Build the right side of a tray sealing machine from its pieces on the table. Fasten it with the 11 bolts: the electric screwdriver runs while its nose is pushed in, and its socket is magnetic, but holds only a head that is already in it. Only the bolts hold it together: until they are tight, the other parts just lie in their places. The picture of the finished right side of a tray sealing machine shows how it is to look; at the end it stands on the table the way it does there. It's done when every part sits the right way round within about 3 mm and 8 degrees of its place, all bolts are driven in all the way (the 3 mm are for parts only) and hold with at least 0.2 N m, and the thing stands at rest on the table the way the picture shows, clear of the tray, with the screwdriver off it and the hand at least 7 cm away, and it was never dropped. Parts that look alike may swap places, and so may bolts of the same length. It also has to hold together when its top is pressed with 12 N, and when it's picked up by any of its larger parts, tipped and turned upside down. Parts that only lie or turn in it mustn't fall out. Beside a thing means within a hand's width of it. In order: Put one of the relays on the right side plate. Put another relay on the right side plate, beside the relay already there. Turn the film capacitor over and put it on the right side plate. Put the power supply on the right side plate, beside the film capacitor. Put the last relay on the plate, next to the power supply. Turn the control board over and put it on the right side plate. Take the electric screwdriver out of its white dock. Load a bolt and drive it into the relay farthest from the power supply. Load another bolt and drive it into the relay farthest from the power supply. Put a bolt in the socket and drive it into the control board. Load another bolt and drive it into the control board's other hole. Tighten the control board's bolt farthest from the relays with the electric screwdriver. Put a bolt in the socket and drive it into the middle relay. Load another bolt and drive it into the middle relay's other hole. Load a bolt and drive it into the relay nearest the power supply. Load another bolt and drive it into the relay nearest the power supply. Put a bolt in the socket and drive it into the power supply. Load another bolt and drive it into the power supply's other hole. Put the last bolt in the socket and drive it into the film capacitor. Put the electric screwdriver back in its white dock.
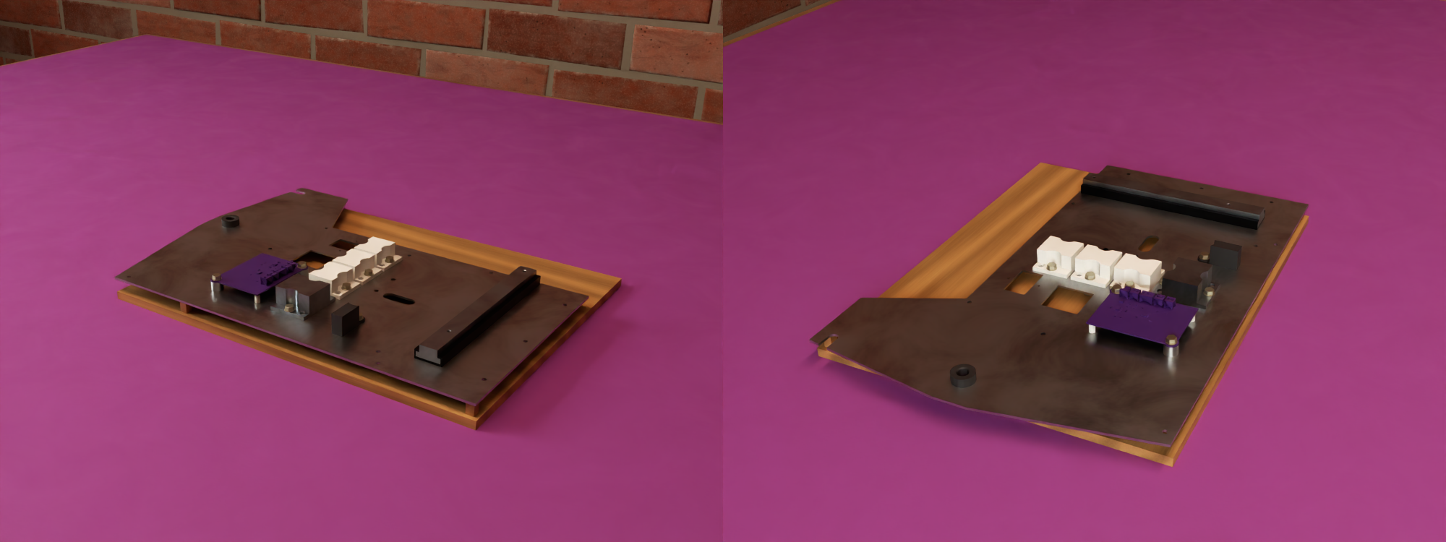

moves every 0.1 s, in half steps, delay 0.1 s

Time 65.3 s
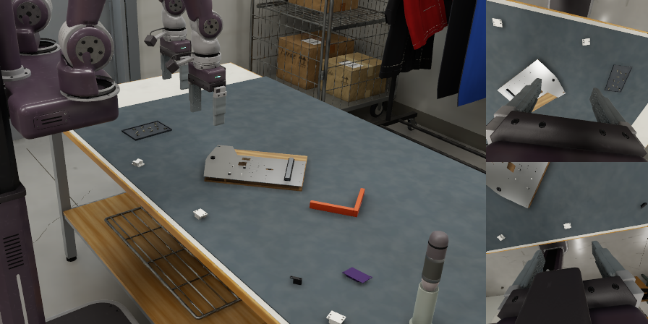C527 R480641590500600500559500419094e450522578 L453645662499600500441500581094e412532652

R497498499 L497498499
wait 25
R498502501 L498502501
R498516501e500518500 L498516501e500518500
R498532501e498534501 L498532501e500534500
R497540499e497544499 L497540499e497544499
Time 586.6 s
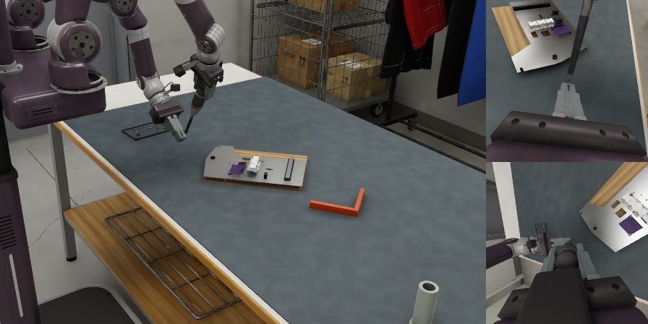C527 R473651662488584554566547441038e443548608 L455698677551566445427499431002e407593698

R490504502
R493504503
R495504503 L498496501
R496504500
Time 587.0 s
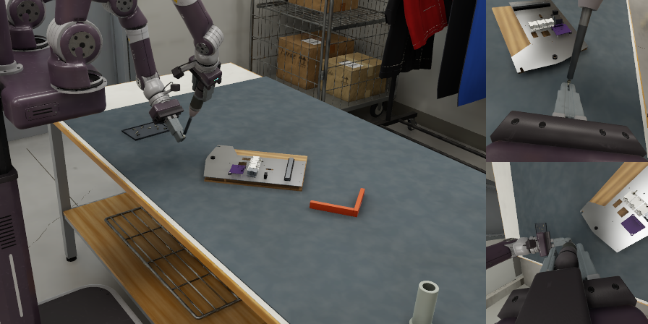C527 R472653663488584554566547441038e443549609 L455697677551566445427499431002e407593698

R496502500 L497498499
R496500500
hold
R497498499
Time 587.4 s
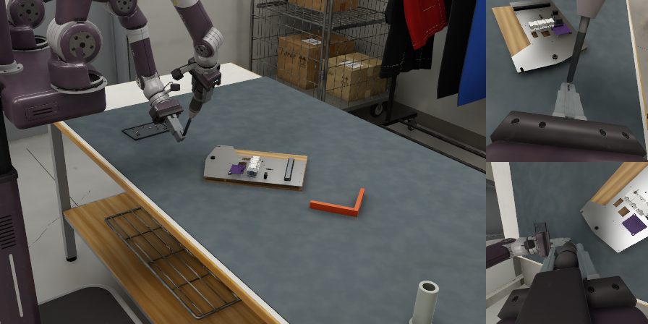C527 R471654663488584554566547441038e443550610 L455697678551566445427499431002e407593698

hold
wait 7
R498498501
R496500502
R495502503
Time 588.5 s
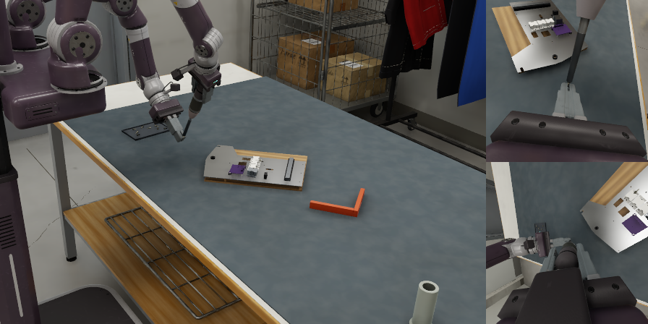C527 R471654663488584554566547441038e444550610 L455697678551566445427499431002e407593698

R494504501503500501500
R494504501
R495504503
hold
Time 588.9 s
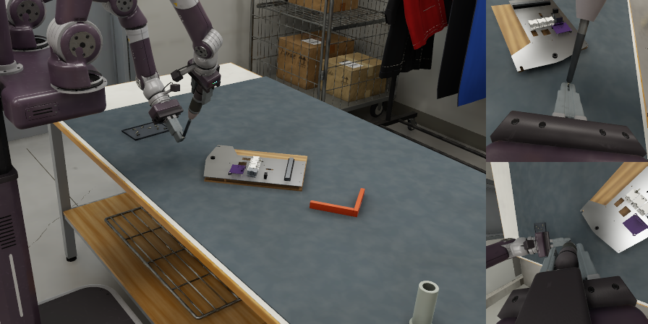C527 R471655664488584554566547441038e444551610 L454698678551567446427499431002e407593698

hold
hold
R496498500
R497494499
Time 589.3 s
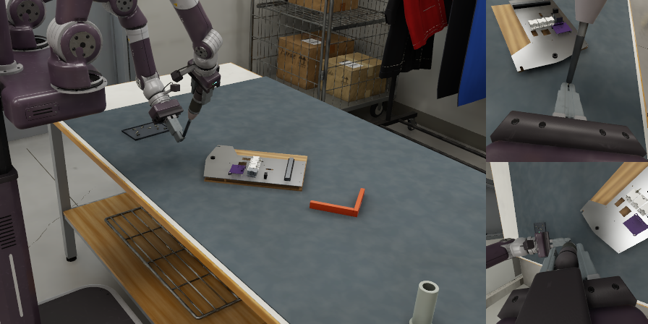C527 R471656664488584554566547442038e444551610 L454698678551567446427499431001e407593698

R499492498
hold
R497496499
hold
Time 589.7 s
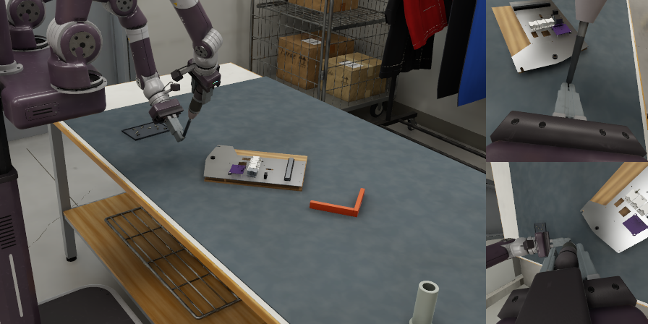C527 R471655664488584554566547441038e444551610 L455697678551566445427499431001e407593698

hold
hold
hold
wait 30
L499500498500500500515
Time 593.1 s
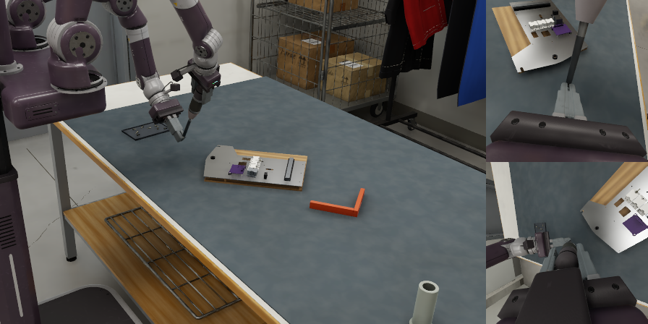C527 R471655664488584554566547441038e443551610 L455697678551566445427499431002e407593699

L499500498500500500510
hold
hold
hold
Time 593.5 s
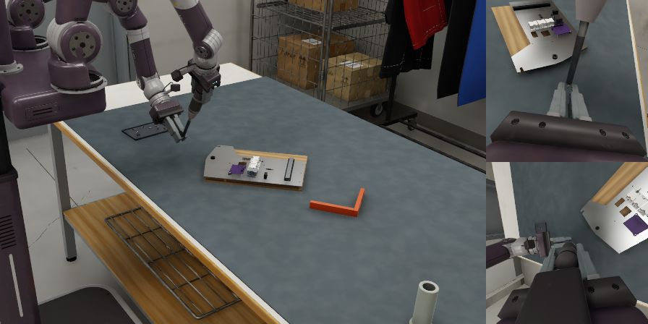C527 R471655664488583554566548442038e444551610 L455698677551566445427499431012e407593698

R500488496
R503478492
R505476491
R505478491
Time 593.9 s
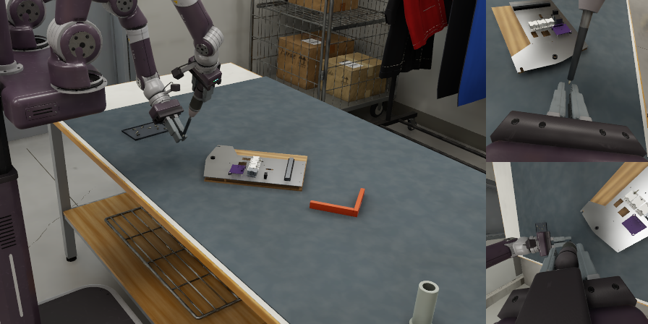C527 R472652663488583554566547442038e443550609 L455698678551566445427499431012e407593698

R504486494
R501492497
hold
hold
hold
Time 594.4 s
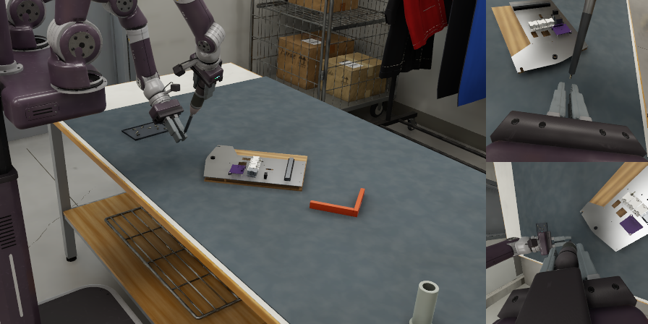C527 R472651662488583554566548442038e443548608 L455698677551566445427499431012e407593698

hold
hold
hold
hold
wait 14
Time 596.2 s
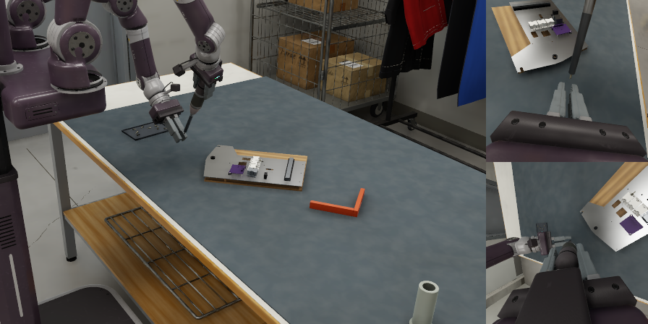C527 R472651662488583554566547442038e443548608 L455698677551566445427499431012e407593698

hold
hold
hold
hold
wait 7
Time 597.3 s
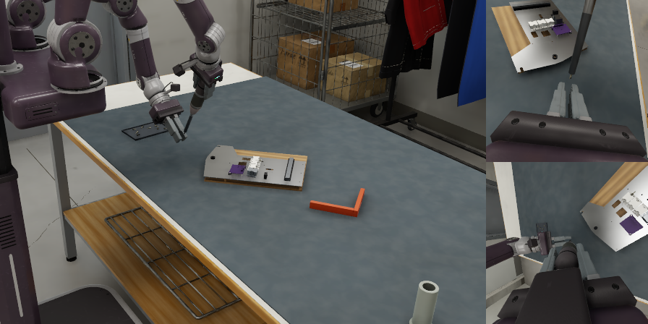C527 R472651662488583554566547442038e443548608 L455698677551566445427499431012e407593698

hold
R499496498500500500500 L497498499500500500508
R505486491497502499500 L493488508
R513476481495506498500 L484478518502500499508
R525474462483514492500 L485476525510508493500
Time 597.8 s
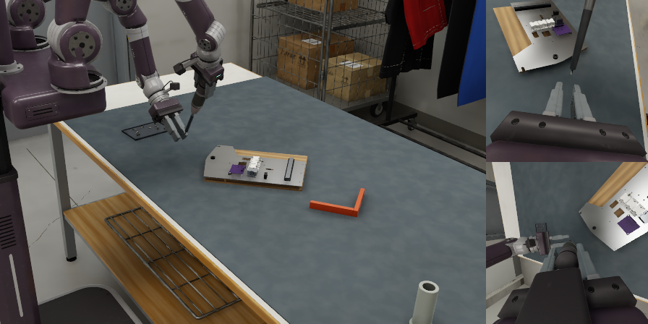C527 R474649661489584553565546440038e443547608 L454696679551566445427499431024e407592699

R539476445471522485500 L495482528521518488500
R547474434465530481500 L508490527531528486500
R549470429464532479500 L518496525536536483500
R544470438470530478490 L524500524540540482500
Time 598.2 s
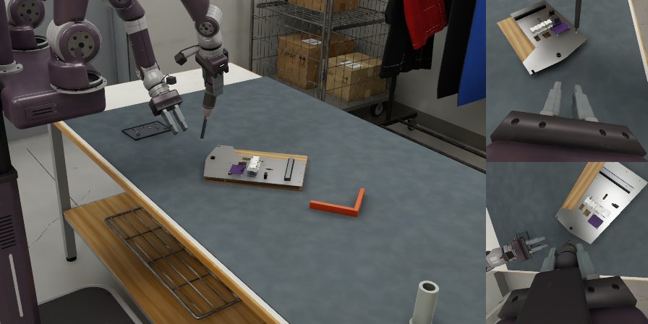C527 R484643646510595530555520419036e439536606 L455693686548572450416521449024e405587700

R537476452476524480500 L524502524540540482500
R526482466484518485500 L523502527539540484500
R515488480491512491500 L523502527539540484500
R507490490496506495500 L525500526539542484500
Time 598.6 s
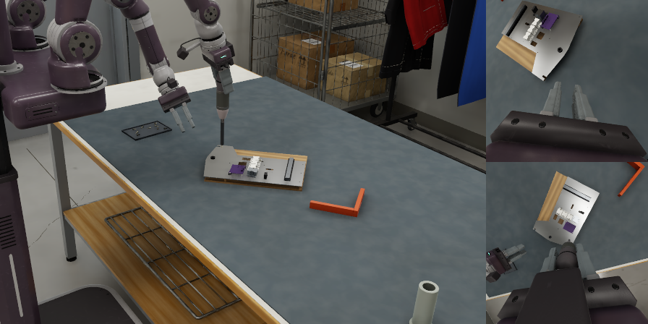C527 R490640639524596516545504411036e438532606 L460694691544579458410540482024e406587699

R500494496 L525500526538544487500
L525502526537544490500
L523504527537544490504
R497496499499500498500 L523502527535546490500
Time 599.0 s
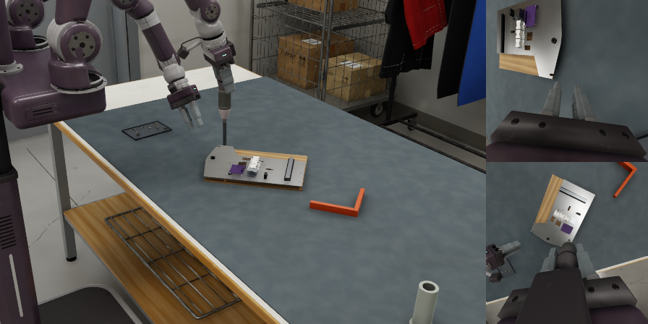C527 R491640638525596515544502410036e438531606 L466695697539586467416548525024e409587697

L522500525533548491497
L522498525534548493500
L524498524533548496500
L525500526533548496500
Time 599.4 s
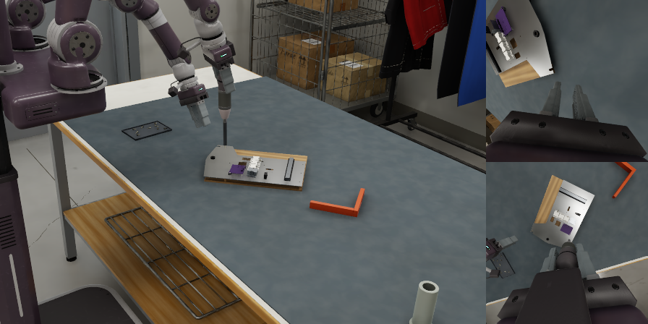C527 R491640638526596514544502410036e438531606 L472696703533591477439539569025e413590695

L523500527531548497500
L523498527530548499500
L523500527530550499500
L521500526529548500500
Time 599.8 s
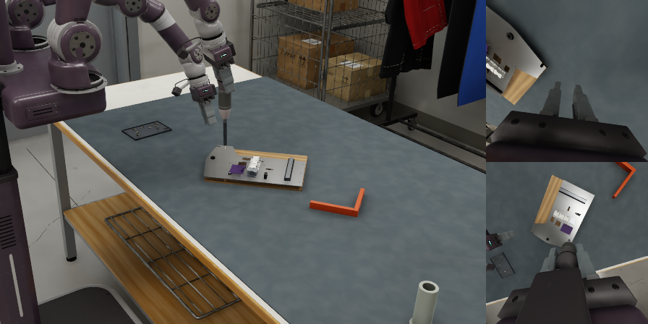C527 R491640638526596514544502410036e438531606 L477696708528595486466524591025e415592695

L520498524528546503500
L518498520523540503500
L514498516519532502500
L509498511512522501500
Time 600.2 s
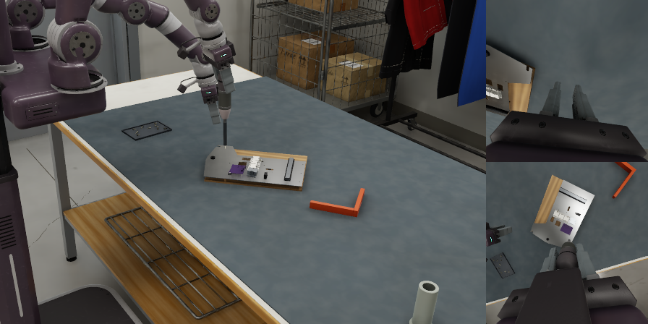C527 R491640638526596514544502410036e438531606 L482696714523597495499506600025e417598693

L506498508507514501500
L500500504504508500500
L498498501
hold
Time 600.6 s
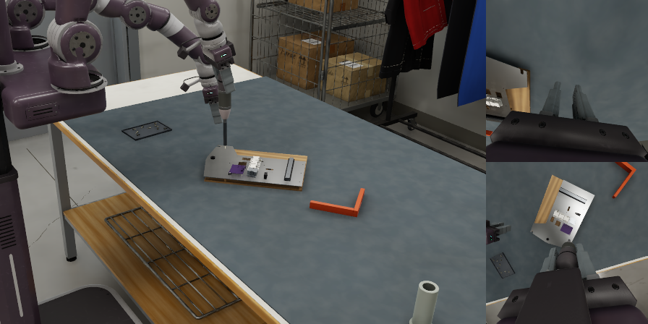C527 R491640638526596514544502410036e438531606 L483697715522598497509501600025e418600693

hold
hold
hold
B500495500
B500484500
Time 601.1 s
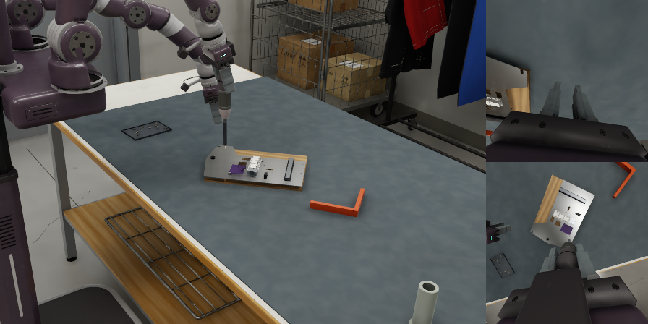C527 R491640638526596514544502410036e438531606 L483696715522598497509501600025e418600693

B500472501
B499461501
B499451500
B499443500
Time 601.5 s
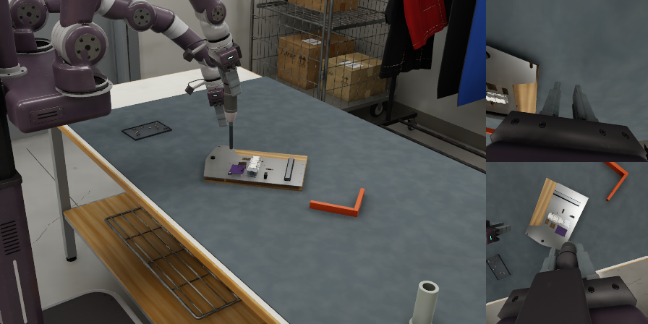C527 R497639630526596514544501410036e445531597 L489697707522597497508501600025e425600684

B500439501
B500437501
B499438501
B499442501
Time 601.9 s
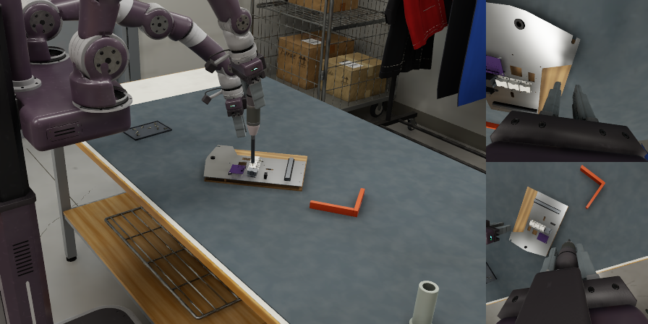C527 R515640605525596514544502410036e464531570 L507697682522598497508501600025e444600657

B499449500
B499458500
B500469500
B500482500
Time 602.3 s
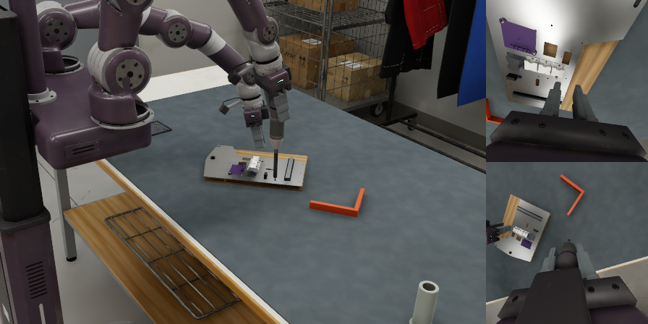C527 R526640589525596515544502410036e473531558 L518696666522598498508500600025e453600644

hold
hold
hold
hold
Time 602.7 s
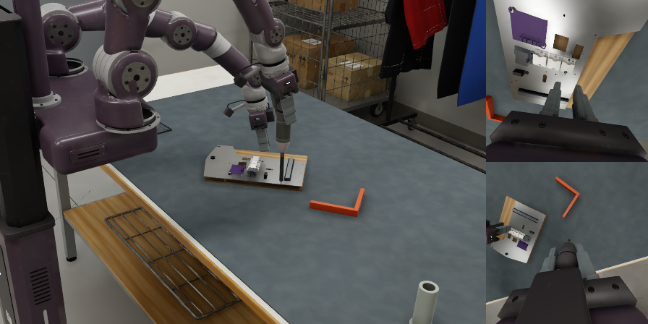C527 R528640586525596514544502410036e475531554 L520697663522598497508501600025e455600641

hold
hold
L497498499
hold
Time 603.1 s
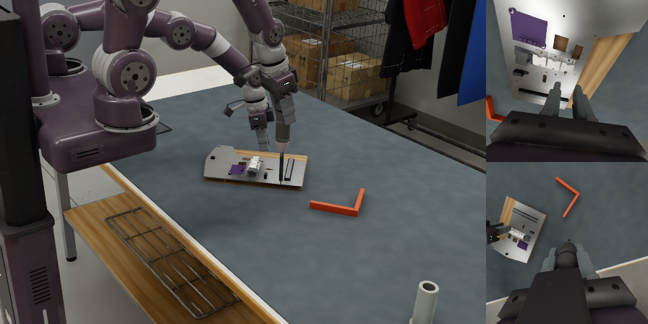C527 R529640586525596514544502410036e476531554 L520696663522598498508501600025e455600641

hold
hold
hold
hold
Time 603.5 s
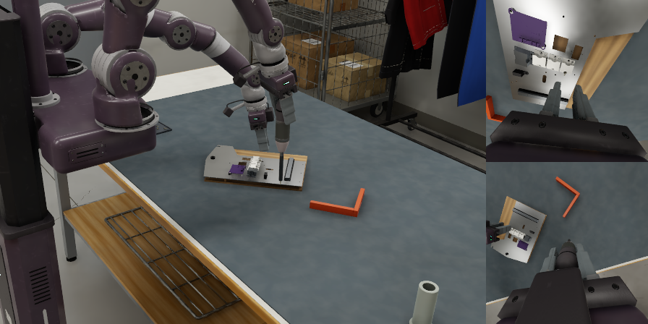C527 R528640586526596514544502410036e476531554 L520696663522598497508501600025e455600641

hold
hold
hold
hold
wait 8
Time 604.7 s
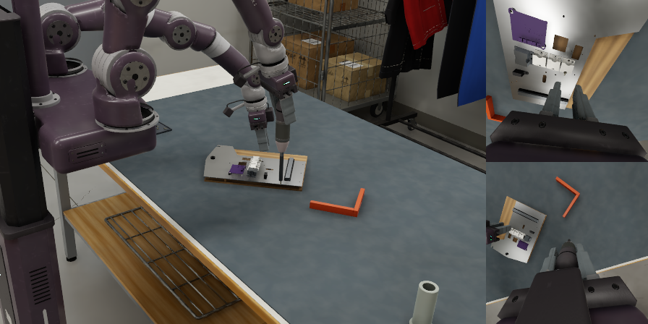C527 R528640586525596514544502410036e476531554 L520696663522598498508501600025e455600641

hold
hold
hold
hold
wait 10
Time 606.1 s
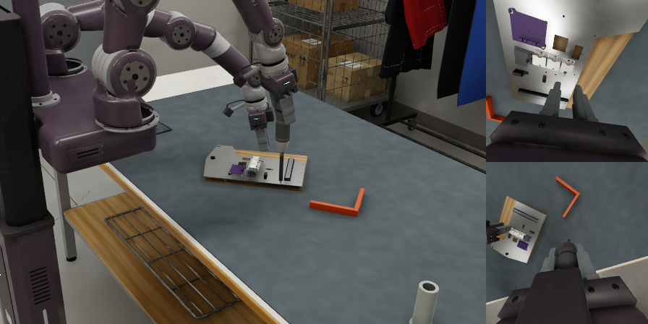C527 R528640586525596514544502410036e476531554 L520696663522598498508501600025e455600641

hold
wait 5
L497500499500500500494
L499510494
L504518489500500500489
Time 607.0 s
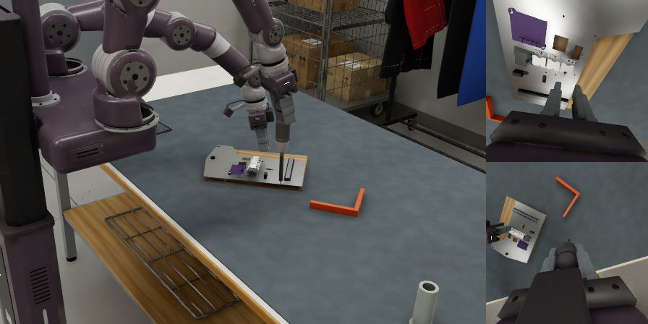C527 R528640586525596514544502410036e476531554 L520698663522598497508501600019e455602640

L504522489
L502522490502500499497
L499518494
L499512498
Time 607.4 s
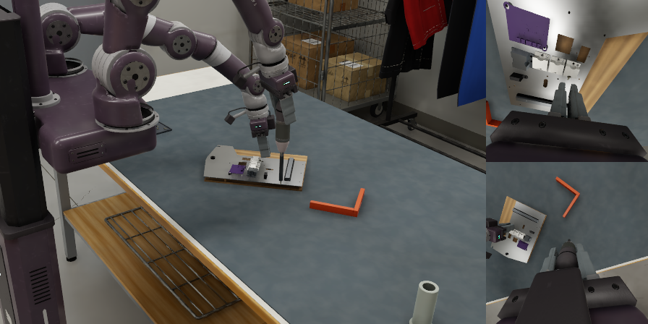C527 R528640586525596514544502410036e476531554 L521702661521598498508500600010e456607639

L497506499
hold
hold
hold
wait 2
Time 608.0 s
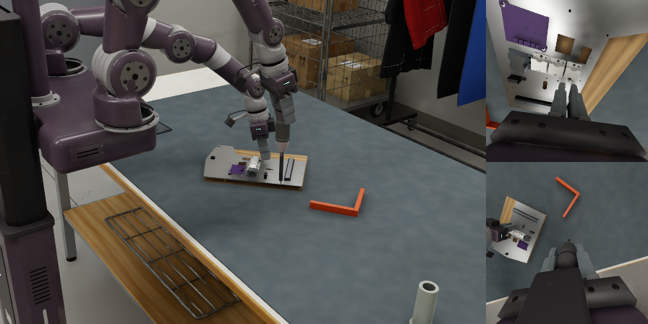C527 R528640586525596514544502410036e476531554 L522704661522598498508500600010e456609639

hold
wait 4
L496502502
L496506502
L498508501
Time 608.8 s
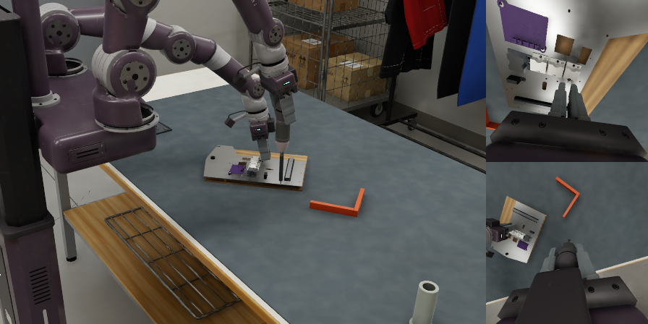C527 R528640586525596514544502410036e476531554 L521705661521598498508500600010e455609639

L500508500
L497508499
L497504499
L497504499
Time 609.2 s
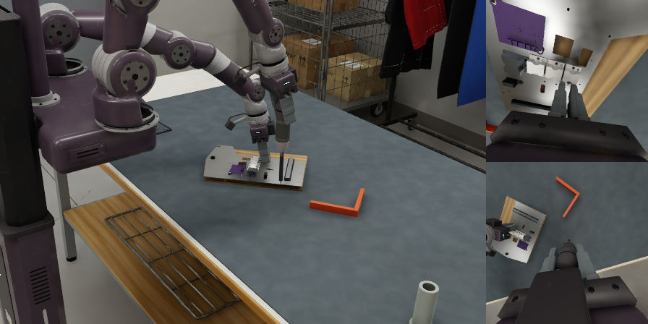C527 R528640586525596514544502410036e476531554 L522707661522598498508500600010e455613639

L497506499
L497498499
hold
hold
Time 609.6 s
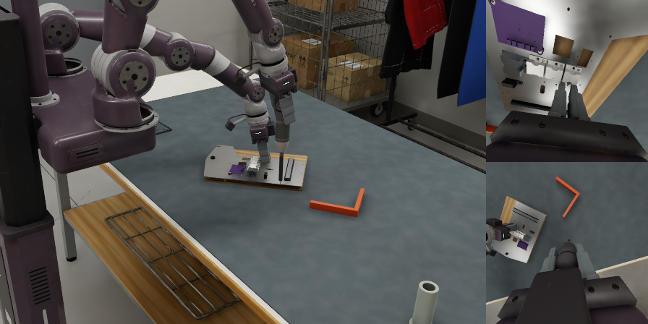C527 R528640586525596514544502410036e476531554 L522707661521598498508500600009e455614639

hold
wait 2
L497498499499500498490
hold
hold
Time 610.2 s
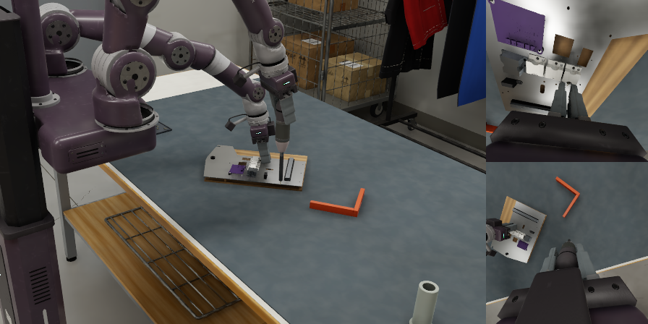C527 R528640586525596514544502410036e476531554 L522707661522598498508500600010e455614639

L495498498
hold
hold
hold
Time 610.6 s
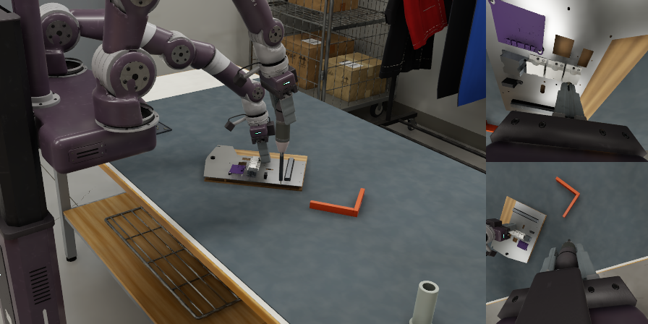C527 R528640586525596514544502410036e476531554 L522707661522597498508500600002e455613639

hold
hold
hold
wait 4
L497494499
